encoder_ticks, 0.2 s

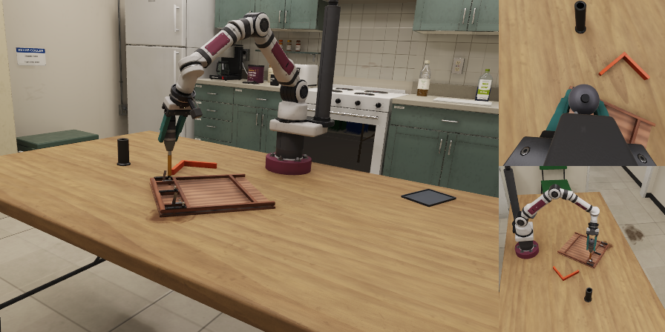R joints 10 42 82 -53 75 96, 433 -194 151, -13 -47 -87, -94 33 -3, 35. Camera 1334 661 406, -82 -51 -26, -54 84 5
2161,2524,2978,1443,2903,3135,35

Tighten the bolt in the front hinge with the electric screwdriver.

2162,2528,2980,1444,2897,3140,25
